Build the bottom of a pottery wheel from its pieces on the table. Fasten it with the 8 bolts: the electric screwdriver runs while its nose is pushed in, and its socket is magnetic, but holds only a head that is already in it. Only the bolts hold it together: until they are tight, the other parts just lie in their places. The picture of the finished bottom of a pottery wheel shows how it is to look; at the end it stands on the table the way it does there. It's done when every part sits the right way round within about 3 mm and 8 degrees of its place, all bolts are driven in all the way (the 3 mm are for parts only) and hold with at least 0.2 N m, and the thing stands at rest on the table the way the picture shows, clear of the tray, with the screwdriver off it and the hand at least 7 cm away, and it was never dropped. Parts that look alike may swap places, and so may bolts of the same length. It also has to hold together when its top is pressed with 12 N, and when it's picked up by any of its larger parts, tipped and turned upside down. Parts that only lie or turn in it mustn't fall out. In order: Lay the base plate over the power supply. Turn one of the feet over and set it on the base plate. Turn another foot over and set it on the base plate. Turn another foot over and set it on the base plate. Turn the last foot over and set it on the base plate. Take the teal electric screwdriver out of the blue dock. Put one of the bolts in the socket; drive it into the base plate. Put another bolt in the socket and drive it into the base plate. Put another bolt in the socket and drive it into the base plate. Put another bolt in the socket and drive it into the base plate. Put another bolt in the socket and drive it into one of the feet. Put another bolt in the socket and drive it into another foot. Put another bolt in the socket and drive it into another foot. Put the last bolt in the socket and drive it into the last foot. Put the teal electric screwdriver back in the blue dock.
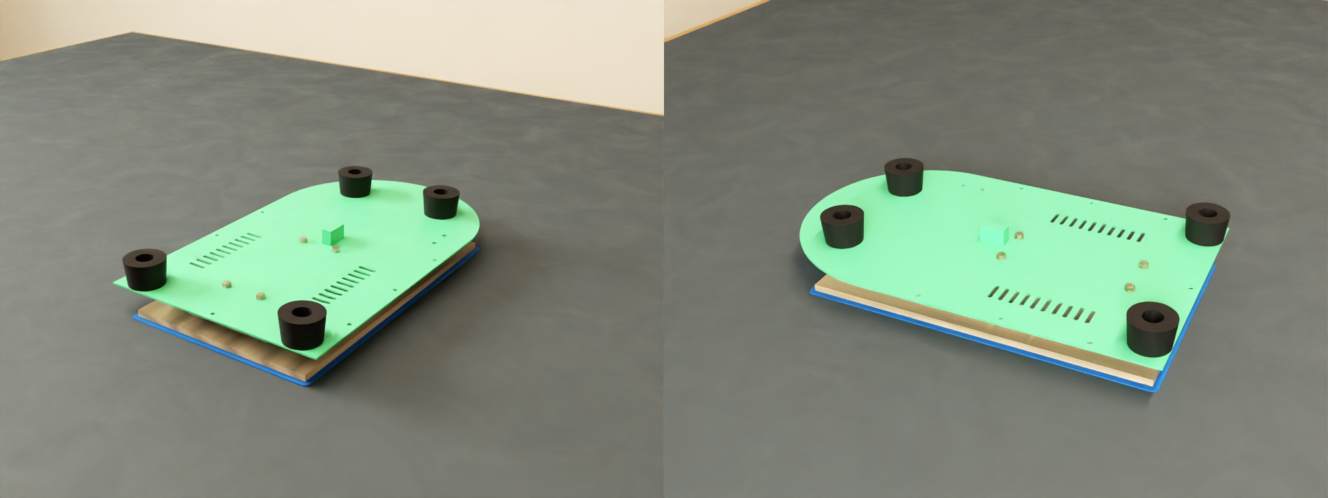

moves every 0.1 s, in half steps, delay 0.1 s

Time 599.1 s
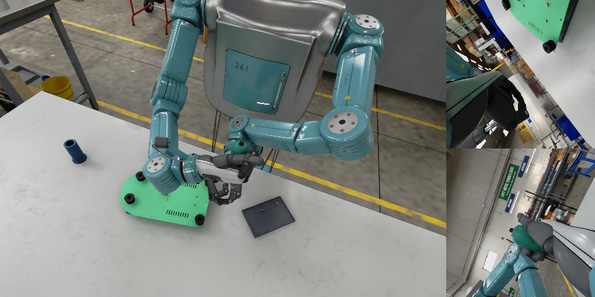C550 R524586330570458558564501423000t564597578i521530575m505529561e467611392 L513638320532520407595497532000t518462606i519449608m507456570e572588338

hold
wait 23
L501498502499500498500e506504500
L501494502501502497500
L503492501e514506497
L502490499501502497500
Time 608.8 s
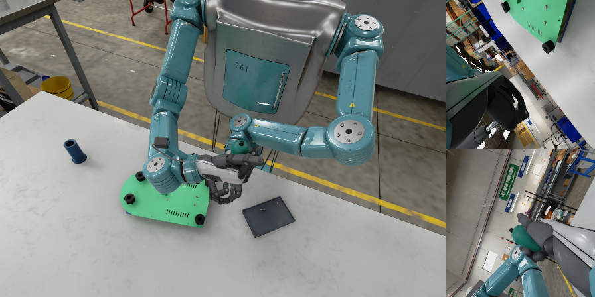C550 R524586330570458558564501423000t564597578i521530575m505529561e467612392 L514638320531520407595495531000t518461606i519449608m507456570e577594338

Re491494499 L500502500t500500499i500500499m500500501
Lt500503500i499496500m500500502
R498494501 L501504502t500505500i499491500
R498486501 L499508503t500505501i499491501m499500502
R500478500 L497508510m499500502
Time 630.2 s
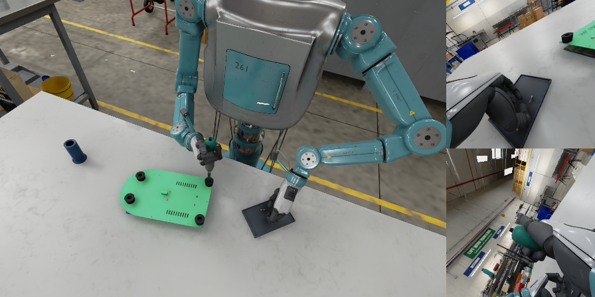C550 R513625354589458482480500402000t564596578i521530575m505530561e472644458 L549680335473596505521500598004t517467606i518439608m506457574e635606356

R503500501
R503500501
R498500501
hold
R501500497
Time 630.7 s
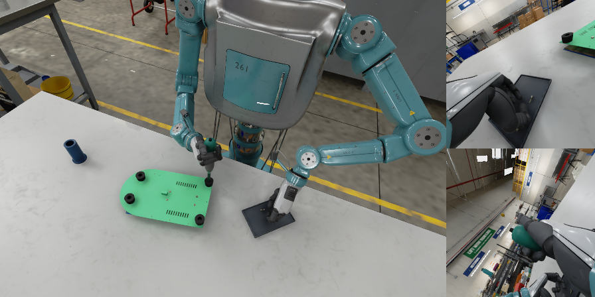C550 R512625354589458482480500402000t564596578i521530575m505530561e472644458 L549680335473596505521500598004t517467606i518439608m506457574e635606356

R504500499
R501500504
hold
R496500501
R497502497
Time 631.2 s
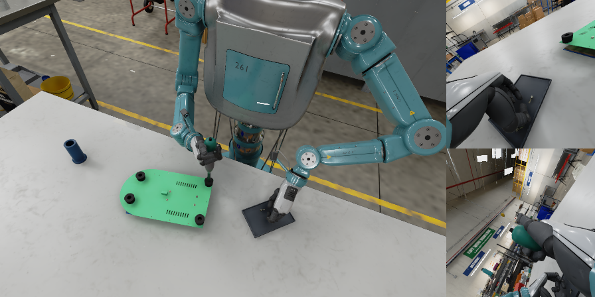C550 R512625354589458482480500402000t564596578i521530575m505530561e472644458 L549680335473596505521500598004t517467606i518439608m506457574e635606356

R499502498
R503502501
hold
hold
hold
hold
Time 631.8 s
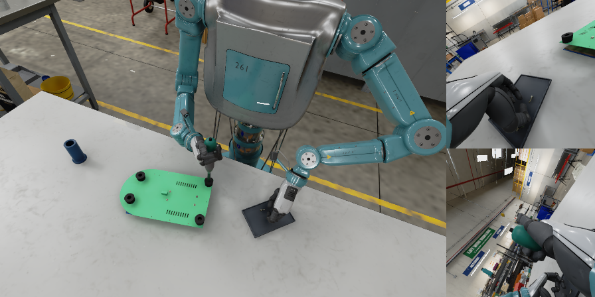C550 R513625354589459482480500402000t564596578i521530575m505530561e472644458 L549680335473596505521500598004t517467606i518439608m506457574e635606357

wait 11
R499500498
hold
R500500500
hold
R501500502
hold
hold
hold
hold
hold
R499500498
hold
hold
hold
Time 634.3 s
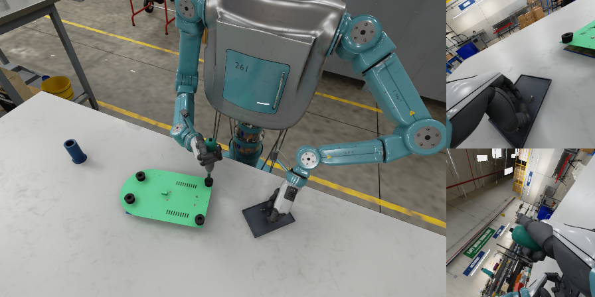C550 R513625354589459482480500402000t564596578i521530575m505530561e472644458 L549680335473596505521500598004t517467606i518439608m506457574e635606356

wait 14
R500504500
R500506500
hold
R500506500
hold
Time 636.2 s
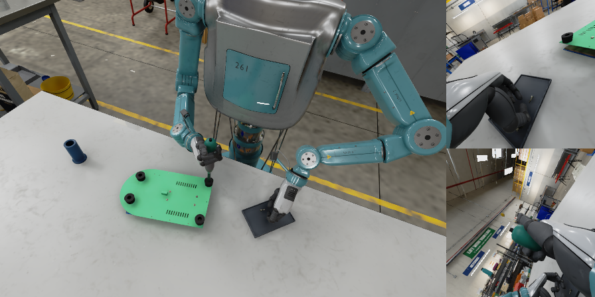C550 R513626354589459482480500402000t564596578i521530575m505530561e473644458 L549680335473596505521501598004t517467606i518439608m506457574e635606357

hold
hold
hold
hold
hold
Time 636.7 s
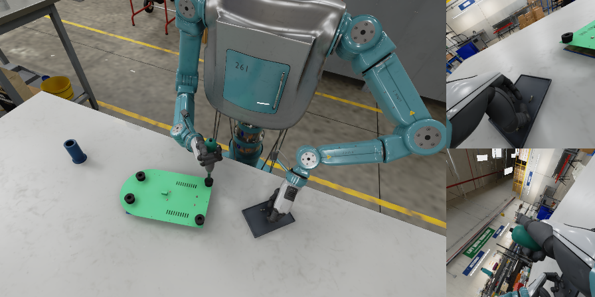C550 R513626354589459482480500402000t564596578i521530575m505530561e473644458 L549680335473596505521500598004t517467606i518439608m506457574e635606357

Re527504503
R497506499
hold
hold
R498506501
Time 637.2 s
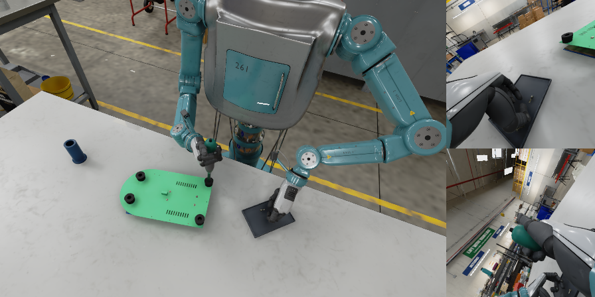C550 R513626354589459482480500402000t565596578i521530575m505530561e476645458 L549680335473596505521501598004t517467606i518439608m506457574e635606356

hold
hold
hold
hold
R500506500
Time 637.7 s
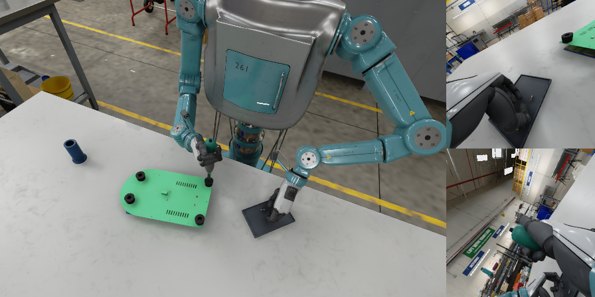C550 R513626354589459482480500402000t565596578i521530575m505530561e476645458 L549680335473596505521501598004t517467606i518439608m506457574e635606356

hold
hold
R497506499
hold
hold
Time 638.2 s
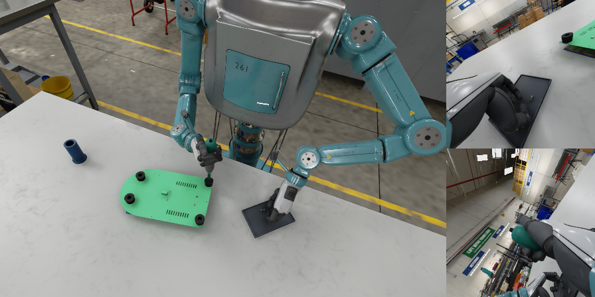C550 R513626354589459482480500402000t565596578i521530575m505530561e476645458 L549680335473596505521501598004t517467606i518439608m506457574e635606356

hold
R500506500
hold
hold
R498506501
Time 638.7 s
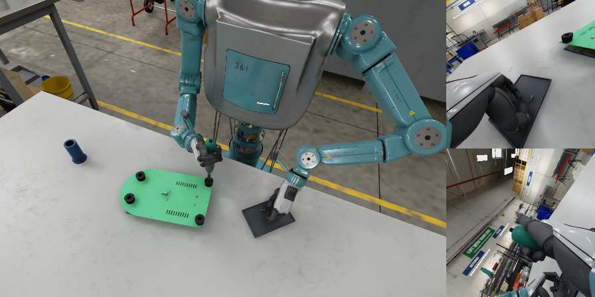C550 R513626354589459482480500402000t565596578i521530575m505530561e476645458 L549680335473596505521501598004t517467606i518439608m506457574e635606356

hold
R497506499
R497508499
hold
hold
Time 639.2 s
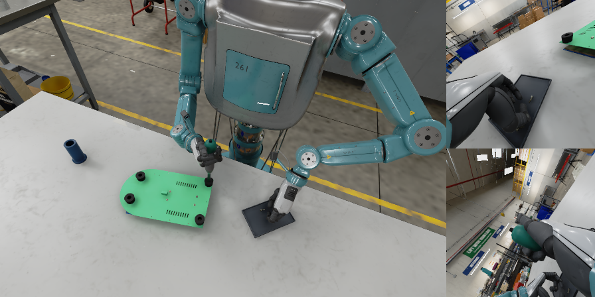C550 R513627354589459482480500402000t565596578i521530575m505530561e476645458 L549680335473596505521501598004t517467606i518439608m506457574e635606356

hold
hold
hold
hold
R500508500
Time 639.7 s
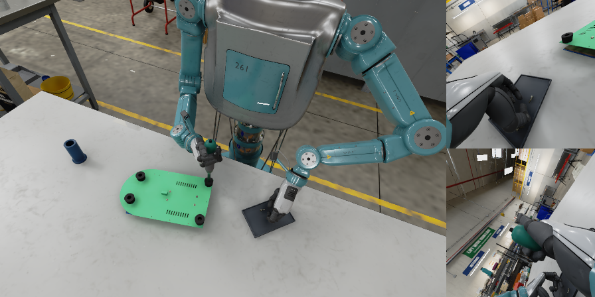C550 R513627354589459482480500402000t565596578i521530575m505530561e476645458 L549680335473596505521501598004t517467606i518439608m506457574e635606356

hold
hold
R497506499
hold
hold
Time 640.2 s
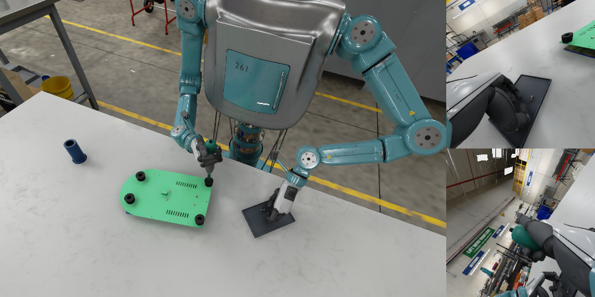C550 R513627354589459482480500402000t565596578i521530575m505530561e476645458 L549680335473596505521501598004t517467606i518439608m506457574e635606356

hold
hold
R497508499
hold
R498506501
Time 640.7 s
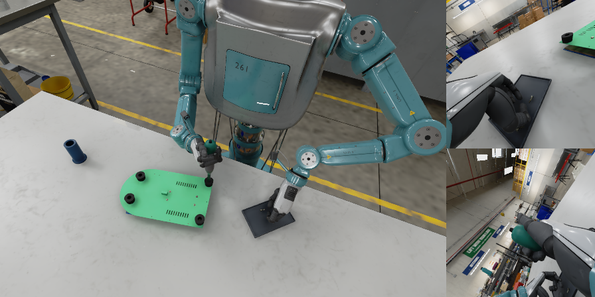C550 R513627354589459482480500402000t565596578i521530575m505530561e476645458 L549679335473596505521501598004t517467606i518439608m506457574e635606356

hold
hold
hold
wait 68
L496502500
L492502501
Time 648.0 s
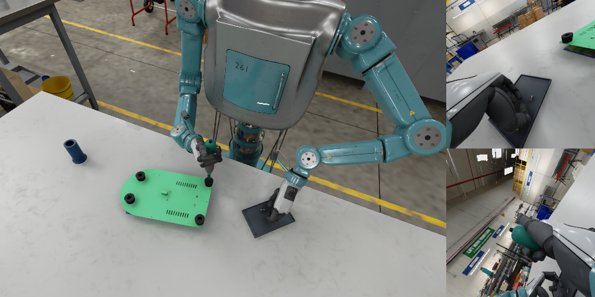C550 R513627354589459482480500402000t565596578i521530575m505530561e476645458 L549680335473596505521501598004t517467606i518439608m506457574e635606356

L490502502500498500500
L489502504
L486500503500498500500
L488500502
L490502502502498499500
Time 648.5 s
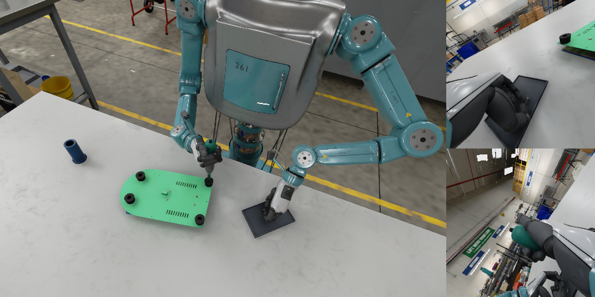C550 R513627354589459482480500402000t565596578i521530575m505530561e476645458 L546680336473596505519501598004t517467606i518439608m506457574e633608356

L492504501
L494506500
L498508501
L500506500
L502504499
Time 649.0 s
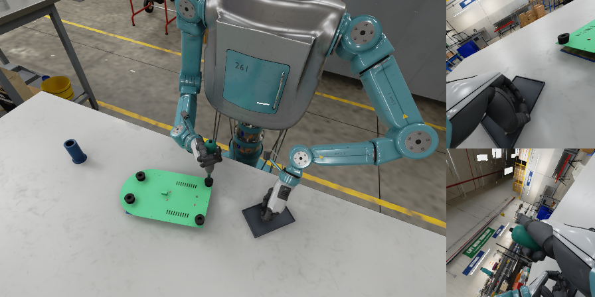C550 R513627354589459482480500402000t565596578i521530575m505530561e476645458 L545681337474596505519500598004t517467606i518439608m506457574e631610356

L502504499
hold
L500500500
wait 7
L500500500t500497500i500503500
Lt500495500i500505500
Li500505500
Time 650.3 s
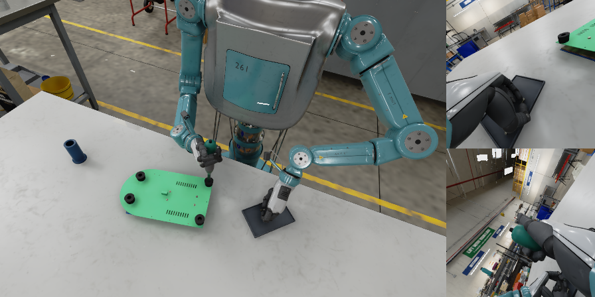C550 R513627354589459482480500402000t565596578i521530575m505530561e476645458 L545681337473596505519500598002t518465606i518441608m506457574e631610356

Li501506500
Li501506499
Lt500499500
Lt500497500
Lt500499500
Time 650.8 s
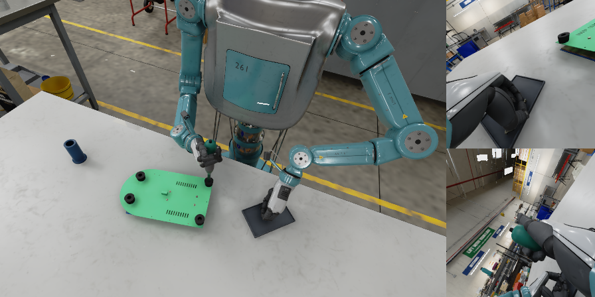C550 R513627354589459482480500402000t565596578i521530575m505530561e476645458 L545681337474596505519500598000t518461607i519448608m506457574e631610356

Lt500500499m500500499
Li500502499m500500498
Lt500499499m500500497
hold
Lm500500498
